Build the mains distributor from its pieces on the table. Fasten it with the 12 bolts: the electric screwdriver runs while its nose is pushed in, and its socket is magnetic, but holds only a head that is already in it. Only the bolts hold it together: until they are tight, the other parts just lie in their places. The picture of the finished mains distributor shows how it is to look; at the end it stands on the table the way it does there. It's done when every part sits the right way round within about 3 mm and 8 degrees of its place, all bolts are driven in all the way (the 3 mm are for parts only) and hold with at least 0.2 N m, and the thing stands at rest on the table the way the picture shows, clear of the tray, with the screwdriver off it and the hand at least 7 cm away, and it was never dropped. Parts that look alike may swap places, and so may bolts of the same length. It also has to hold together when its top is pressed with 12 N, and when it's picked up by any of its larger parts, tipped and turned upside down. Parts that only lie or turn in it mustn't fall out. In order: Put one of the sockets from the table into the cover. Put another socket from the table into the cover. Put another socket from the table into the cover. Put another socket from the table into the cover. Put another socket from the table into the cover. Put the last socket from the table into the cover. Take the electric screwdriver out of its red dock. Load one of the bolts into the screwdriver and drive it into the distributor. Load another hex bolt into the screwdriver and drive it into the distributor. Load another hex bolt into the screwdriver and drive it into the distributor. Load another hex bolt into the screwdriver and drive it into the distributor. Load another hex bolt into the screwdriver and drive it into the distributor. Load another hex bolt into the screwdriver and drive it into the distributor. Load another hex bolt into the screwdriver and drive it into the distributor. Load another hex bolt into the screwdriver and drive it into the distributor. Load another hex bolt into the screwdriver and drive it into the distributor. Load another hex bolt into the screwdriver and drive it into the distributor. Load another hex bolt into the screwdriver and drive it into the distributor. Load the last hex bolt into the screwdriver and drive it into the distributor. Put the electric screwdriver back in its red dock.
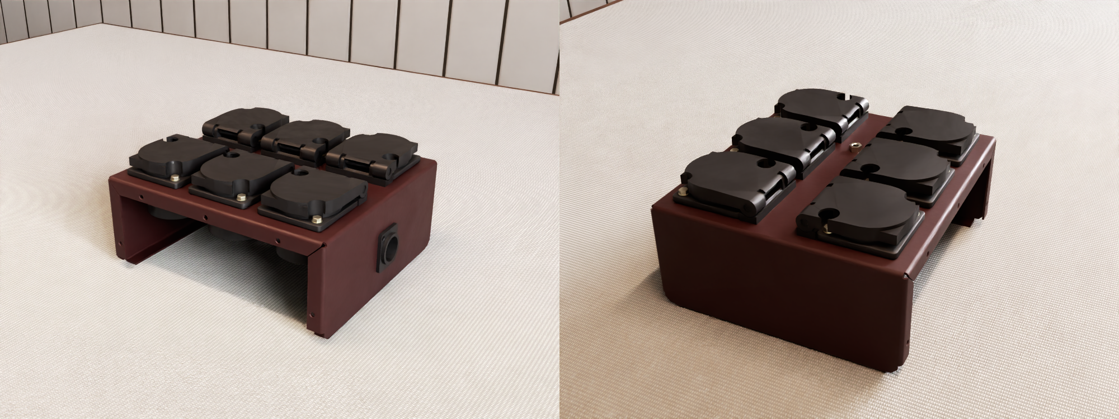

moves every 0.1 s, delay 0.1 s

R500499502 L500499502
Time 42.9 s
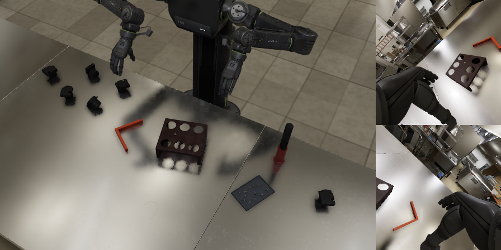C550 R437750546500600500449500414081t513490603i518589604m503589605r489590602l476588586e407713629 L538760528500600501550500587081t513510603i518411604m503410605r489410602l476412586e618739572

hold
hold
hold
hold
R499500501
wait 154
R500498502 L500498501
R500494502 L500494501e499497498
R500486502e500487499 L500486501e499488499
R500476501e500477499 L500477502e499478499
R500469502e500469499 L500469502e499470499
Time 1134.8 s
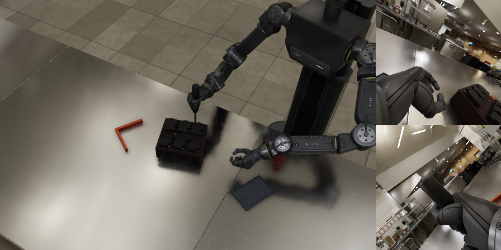C550 R508769506508493401401487493000t530555586i516530560m504528559r492525556l482525553e557796616 L542804473419537545546493589003t515472590i515450592m505464562r492466555l482468550e662771471

hold
Rl499510483 L501499501
Rm500509489
hold
Rr499512487
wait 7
Rt498503498
hold
hold
hold
hold
Rl500510484
Rt499504498
hold
hold
hold
hold
hold
Rl499510484
hold
hold
Rt498505497
hold
hold
hold
Rm501509489
hold
hold
Rr498512488
Ri502508487
Rm500509490
hold
Rm499509489
hold
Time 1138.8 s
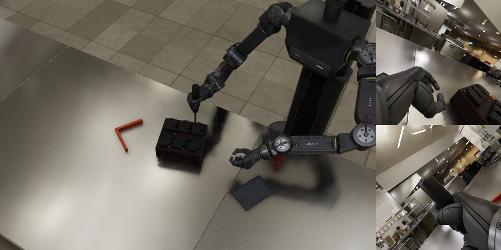C550 R508769506508492401401487493000t530555586i517530560m505528560r493525556l482525553e558797616 L542804473419537545546493589003t515472590i515450592m505464562r492466555l482468550e662771471

Rr499512487
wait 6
Ri501507487
hold
hold
Rm500509489
hold
hold
hold
hold
R501500500
hold
R501501500
hold
R501501501
R501501501l500510485
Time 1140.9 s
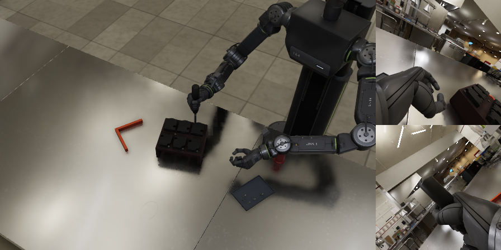C550 R508770506508493401401487493000t530555586i517530560m505528560r493525556l482525553e558797616 L542804473419537545546493589003t515472590i515450592m505464562r492466555l482468550e662771471

R501502501
R501503500
R501504499
R501504499
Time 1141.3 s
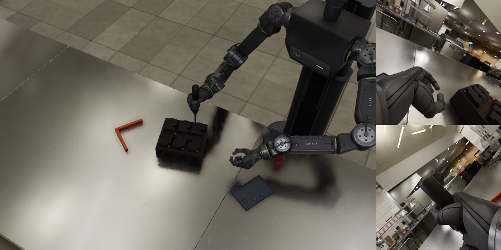C550 R508770506508493401401486493000t530555586i517530560m505528560r493525556l482525553e558797616 L542804473419537545546493589003t515472590i515450592m505464562r492466555l482468550e662771471

R501504500i501507486
Rt498505497l499510484
hold
hold
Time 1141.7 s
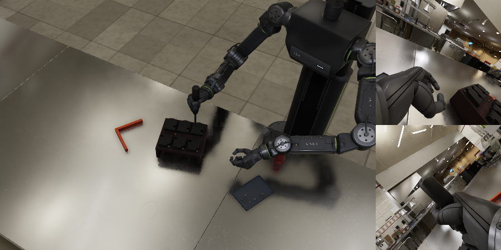C550 R508771505509493401401486492000t530555585i516530560m505528560r493525556l482525553e558797615 L542804473419537545546493589003t515472590i515450592m505464562r492466555l482468550e661771471

Rr498512486
R500502500
hold
hold
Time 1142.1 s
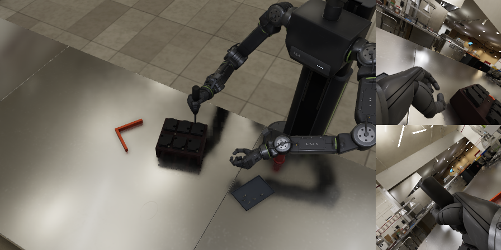C550 R508771505509494401401486492000t530555585i516530560m505528560r492525556l482525553e558797615 L542804473419537545546493589003t515472590i515450592m505464562r492466555l482468550e661771471

R500502501
hold
R500502501r499512487
hold
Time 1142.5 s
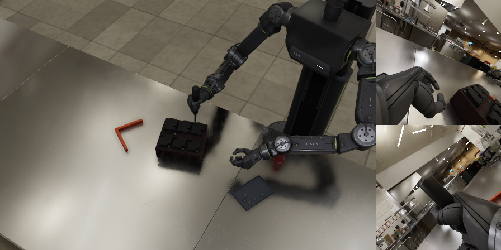C550 R508771505509494401401486492000t530555585i516530560m505528560r492525556l482525553e558797615 L542804473419537545546493589003t515472590i515450592m505464562r492466555l482468550e661771471

hold
R501502501
R501503501m500509488
hold
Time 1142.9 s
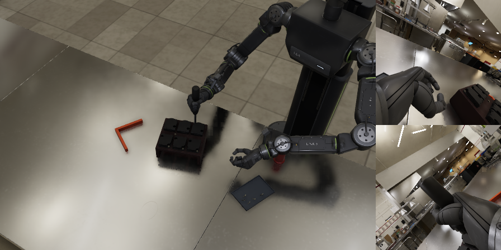C550 R508771505509494401401486492000t530555585i516530560m505528560r493525556l482525553e558797615 L542804473419537545546493589003t515472590i515450592m505464562r492466555l482468550e661771471

hold
hold
R500503501
hold
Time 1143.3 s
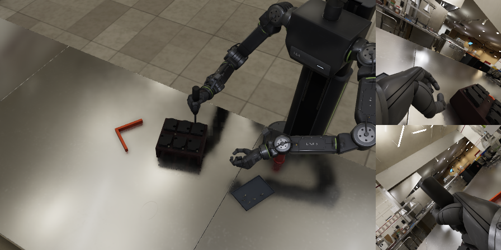C550 R509771505509494401401486492000t530555585i516530560m505528559r493525556l482525553e558797615 L542804473419537545546493589003t515472590i515450592m505464562r492466555l482468550e661771471

hold
hold
R500503501
Rm500509489
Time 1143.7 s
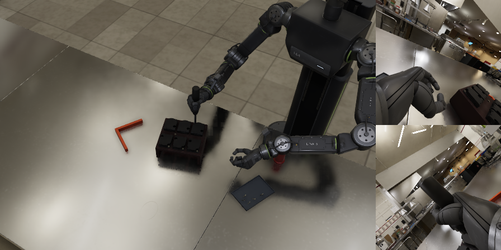C550 R508771505509494401401486492000t530555585i516530560m505528559r493525556l482525553e559797615 L542804473419537545546493589003t515472590i515450592m505464562r492466555l482468550e661771471

hold
R500503500l498510485
hold
hold
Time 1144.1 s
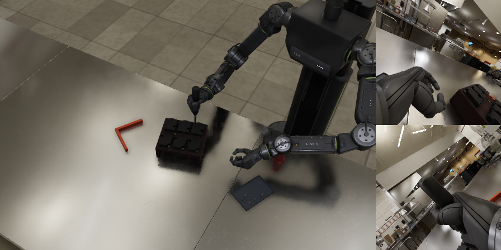C550 R508772505509493401401486492000t530555585i516530560m505528559r493525556l482525553e559797615 L542804473419537545546493589003t515472590i515450592m505464562r492466555l482468550e661771471

hold
R500503501l499510485
hold
Rl499510484
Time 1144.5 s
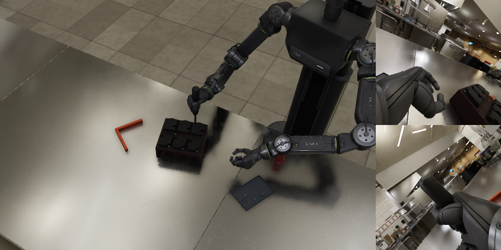C550 R508772505509494401401486492000t530555585i516530560m505528559r493525556l482525553e559797615 L542804473419537545546493589003t515472590i515450592m505464562r492466555l482468550e661771471

hold
R500503500
Rr498512487
hold
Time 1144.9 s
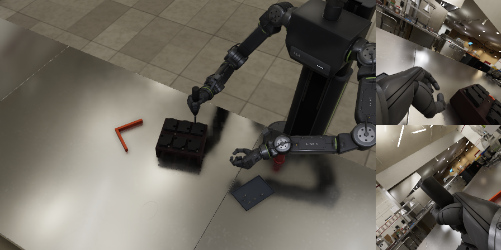C550 R508772505509494401401486492000t530555585i516530560m505528559r493525556l482525553e559797615 L542804473419537545546493589003t515472590i515450592m505464562r492466555l482468550e661771471

R500503501l500510485
Rm499509489
hold
R501503501
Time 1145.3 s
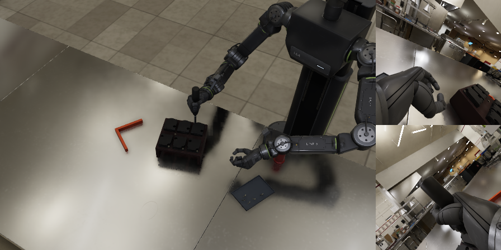C550 R508772505509494401401486492000t530555585i516530560m504528559r492525556l482525553e559797615 L542804473419537545546493589003t515472590i515450592m505464562r492466555l482468550e661771471

hold
Rl499510484
hold
R500503501
hold
hold
hold
Ri501508487
Rm500509489
hold
hold
hold
Rr499512488
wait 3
Rr499512487
hold
hold
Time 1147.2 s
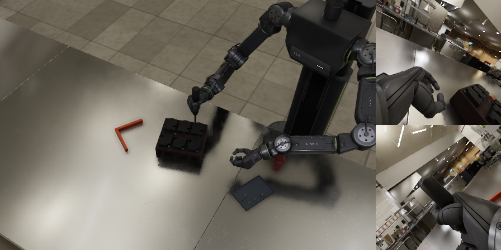C550 R508772505509494401401486492000t530555585i516530560m505528559r493525556l482525553e559797615 L542804473419537545546493589003t515472590i515450592m505464562r492466555l482468550e661771471

Ri502507487
hold
hold
Rr498512487
Rm500510490
hold
hold
Rm500509489
hold
hold
Ri501507487
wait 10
Rm499509489
hold
hold
hold
Rl499510485
Rt497504498
hold
Rm500509488
Rr499512486
hold
hold
hold
hold
Rl499510484
Rt498505497
hold
hold
Rr498512487
hold
Rt499505497i501507486
hold
hold
hold
hold
hold
hold
hold
hold
R500502501 L502500499499500499500
R500498501 L504501496498499496500
R500495501m500509489e497498500 L507504490496499492500t500499500
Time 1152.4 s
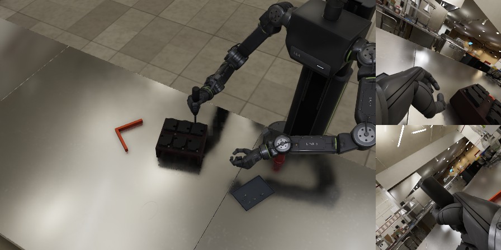C550 R508772505509494401401486492000t530555586i516530560m505528559r492525556l482525553e559798615 L542804473419537545546493589003t515472590i515450592m505464562r492466555l482468550e661771471

R501493500 L511506484494498487500
R501488500r499512487 L515509480492498483500
R501480500 L518509477491497481500
R502466500 L519509476490498479500
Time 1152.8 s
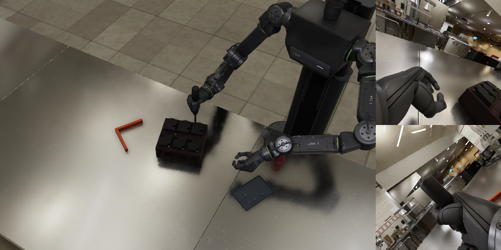C550 R508771505508493401401487493000t530555586i516530560m505528559r492525556l482525553e558797616 L545806468423550541543492590002t515471590i515450592m505464562r492466555l482468550e661763467

R502455501e474479501 L519509474490497479500
R502451495499500496500 L518510474490498478500i500501500e485463493
R503456484498500489500 L517510475490497478500
R504468472497499483500e483485466 L516509476490497478500
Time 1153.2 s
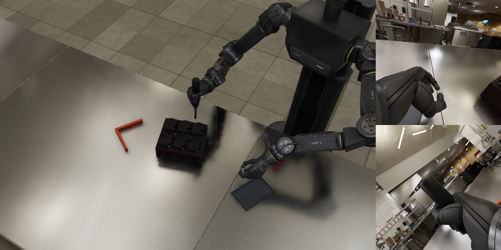C550 R508758505508492401401487493000t530555586i516530560m505528559r493525556l482525553e551792616 L552810460436570532539493592002t515471590i515450592m505464562r492466555l482468550e659752463

R505478465496499478500t498504498 L516510476490497478500
R505488463496500477500 L516511476490498478500
R505494462497500476500 L517511476489498478500
R506499462497500476500e508496453 L516510476489497478500e477487506
